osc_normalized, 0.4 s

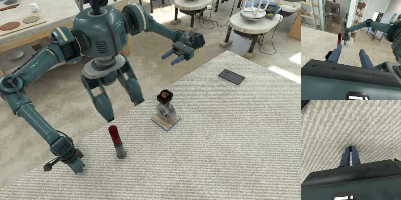R 470 -453 18, 0 0 -100, -99 -17 0, 8. L 428 132 317, 0 -100 -9, -100 0 -1, 55. Base. Camera 975 -386 836, -56 40 -73, 63 78 -5

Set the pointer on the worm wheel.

[0.005, 0.029, 0.201, 0.031, 0.002, 0.001, 0.90, 0.007, -0.243, -0.097, -0.063, 0.008, 0.000, 0.16, 0.000, 0.000, 0.000]
